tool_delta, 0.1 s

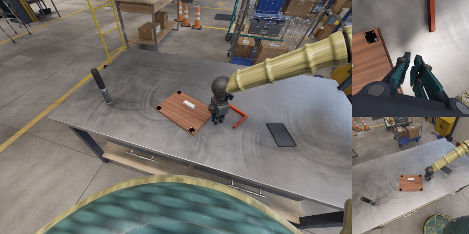R 221 594 476, 15 99 4, 29 0 -96, 12. Camera 664, 0 77 64, 100 0 0

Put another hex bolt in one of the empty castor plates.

R543518505494514527500
